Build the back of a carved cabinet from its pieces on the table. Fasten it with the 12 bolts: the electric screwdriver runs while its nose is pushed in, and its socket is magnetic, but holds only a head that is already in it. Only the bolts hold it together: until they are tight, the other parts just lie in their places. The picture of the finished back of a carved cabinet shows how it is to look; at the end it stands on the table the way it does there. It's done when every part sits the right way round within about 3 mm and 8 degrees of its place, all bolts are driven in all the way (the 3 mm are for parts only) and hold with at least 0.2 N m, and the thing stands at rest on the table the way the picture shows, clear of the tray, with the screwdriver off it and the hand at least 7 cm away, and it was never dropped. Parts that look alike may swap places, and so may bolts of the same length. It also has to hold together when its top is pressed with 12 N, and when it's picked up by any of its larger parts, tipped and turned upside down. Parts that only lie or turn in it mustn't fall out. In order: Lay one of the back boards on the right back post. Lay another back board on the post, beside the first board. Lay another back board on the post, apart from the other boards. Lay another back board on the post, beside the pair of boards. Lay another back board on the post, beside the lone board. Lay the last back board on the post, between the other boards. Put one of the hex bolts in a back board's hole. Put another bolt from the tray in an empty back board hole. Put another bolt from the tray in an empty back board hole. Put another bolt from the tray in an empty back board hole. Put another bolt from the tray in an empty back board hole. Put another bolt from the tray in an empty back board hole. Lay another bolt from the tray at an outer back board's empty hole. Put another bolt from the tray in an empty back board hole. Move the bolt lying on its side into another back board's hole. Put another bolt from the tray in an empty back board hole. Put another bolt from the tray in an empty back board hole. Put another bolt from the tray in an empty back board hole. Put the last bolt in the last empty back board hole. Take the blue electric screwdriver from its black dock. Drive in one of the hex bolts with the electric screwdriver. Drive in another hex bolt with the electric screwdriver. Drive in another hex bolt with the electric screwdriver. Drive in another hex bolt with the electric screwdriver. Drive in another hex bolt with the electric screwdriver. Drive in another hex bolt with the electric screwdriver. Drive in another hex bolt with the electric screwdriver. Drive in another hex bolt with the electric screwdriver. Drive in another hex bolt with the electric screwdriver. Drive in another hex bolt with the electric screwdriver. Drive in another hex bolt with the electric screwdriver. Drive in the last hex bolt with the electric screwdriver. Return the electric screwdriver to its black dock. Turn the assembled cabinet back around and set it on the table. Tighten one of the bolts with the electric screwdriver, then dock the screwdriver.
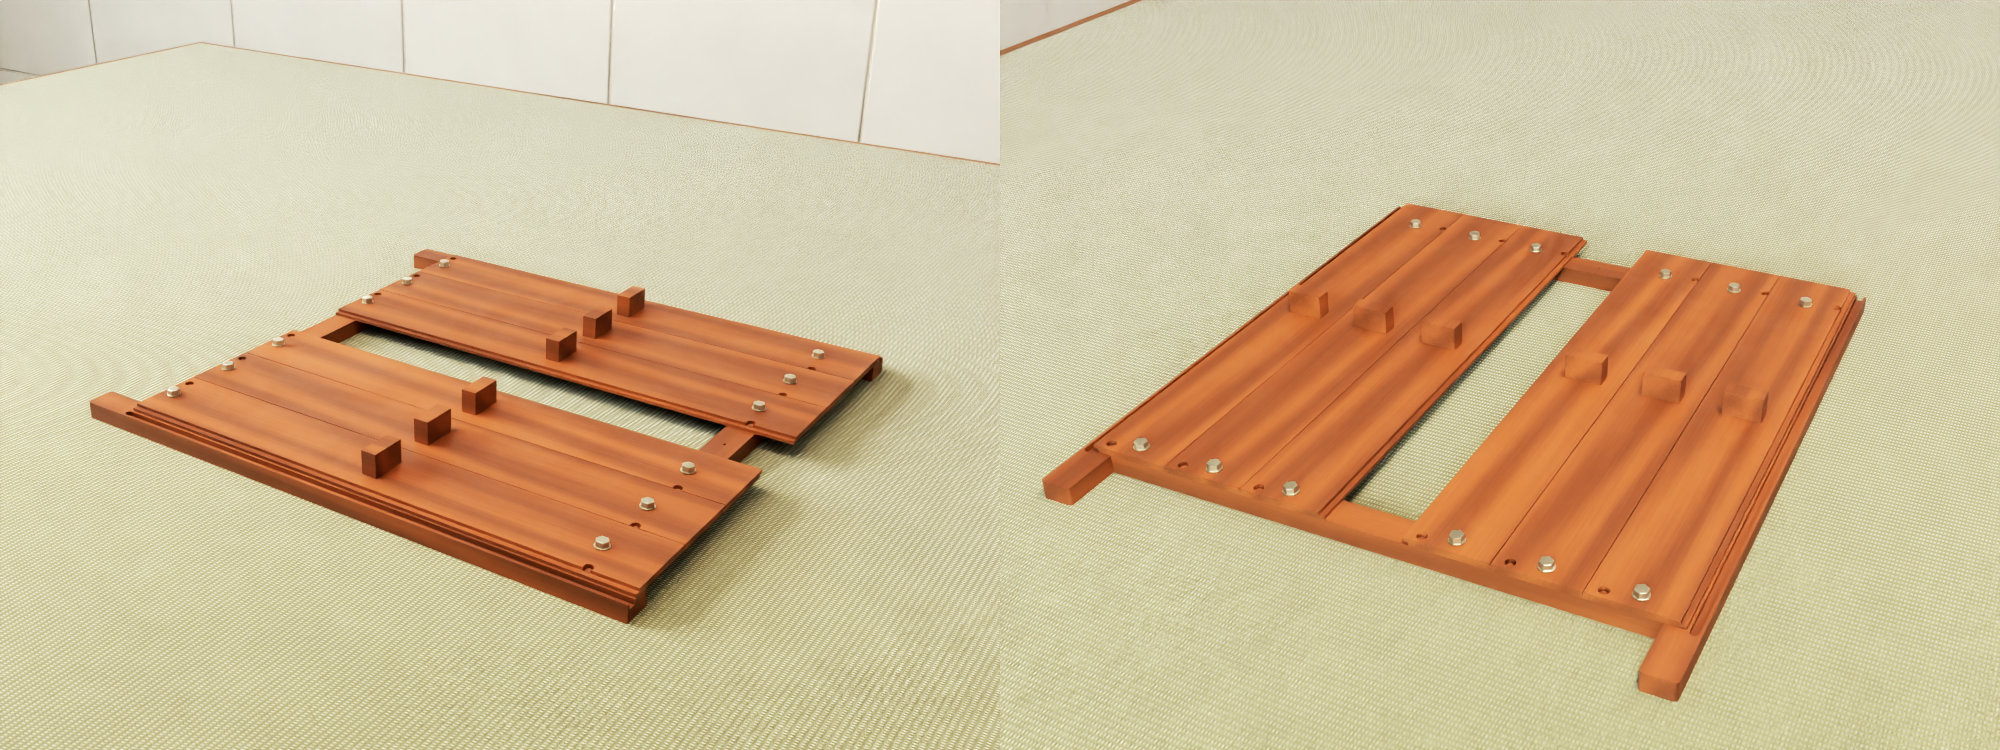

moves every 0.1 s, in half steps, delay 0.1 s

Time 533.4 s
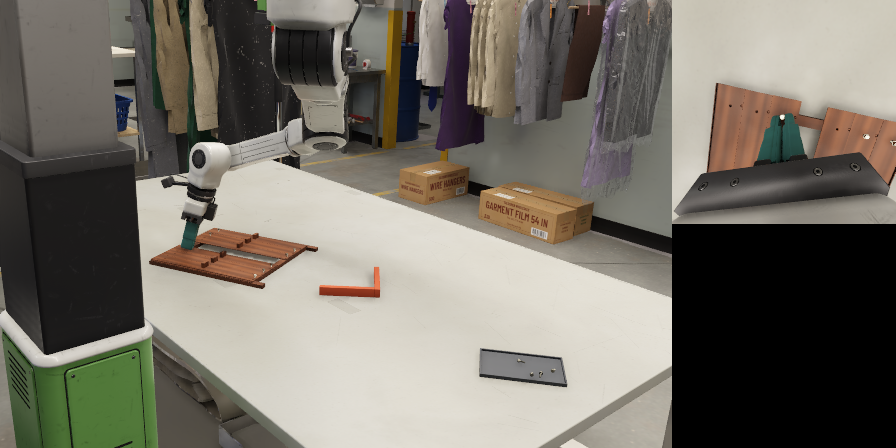C519 R415657668474596501505500600006e499571630

hold
hold
hold
hold
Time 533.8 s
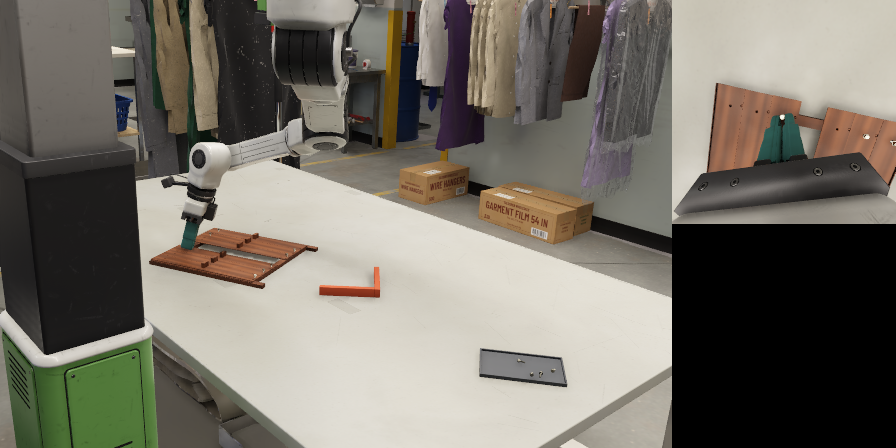C519 R415657668473596501505500600006e499571630

hold
hold
hold
hold
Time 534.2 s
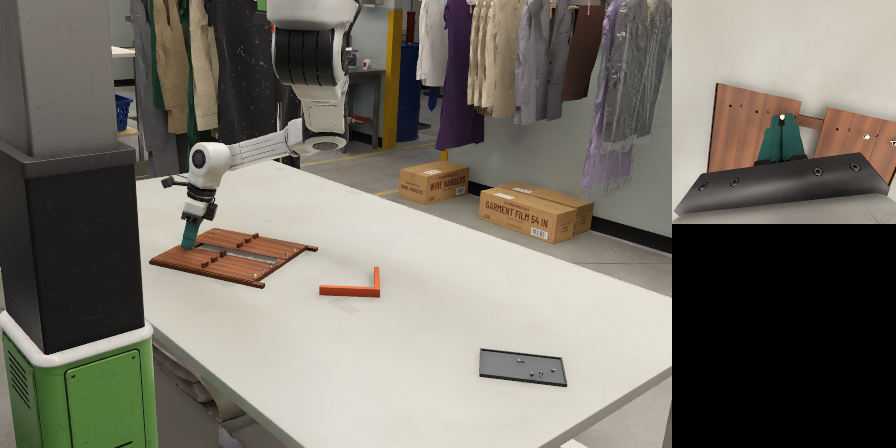C519 R415657668473596501505500600006e499571630

hold
hold
hold
hold
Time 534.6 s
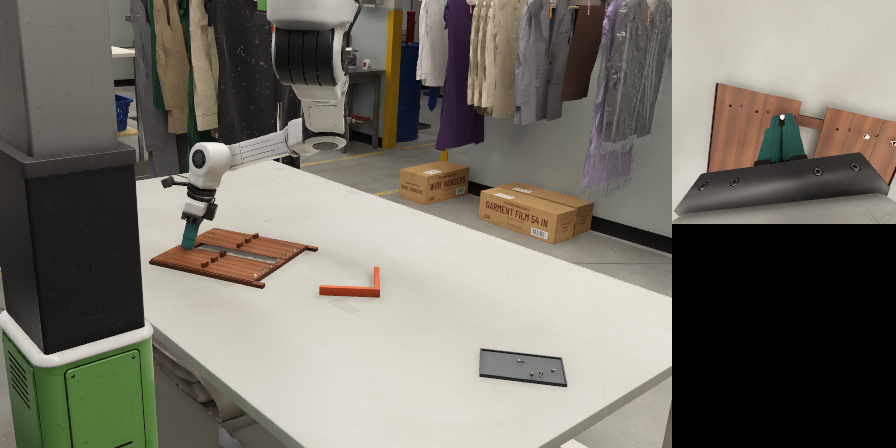C519 R415657668473596501505500600006e499571630

hold
hold
hold
hold
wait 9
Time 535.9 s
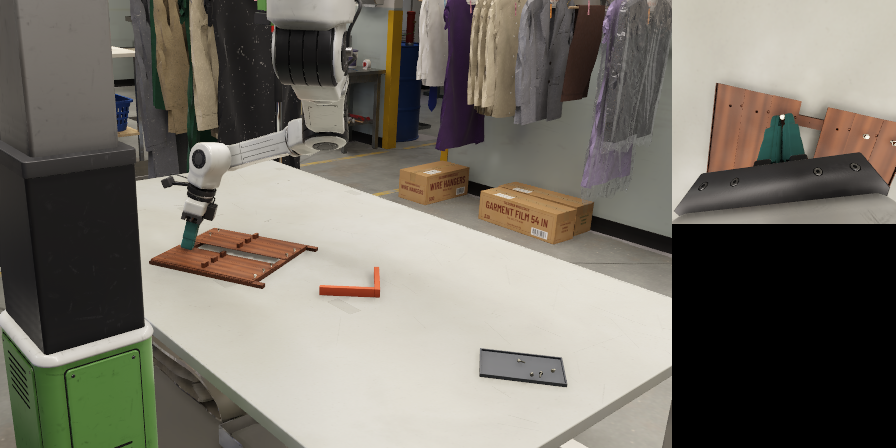C519 R415657668473596501505500600006e499571630

hold
hold
hold
hold
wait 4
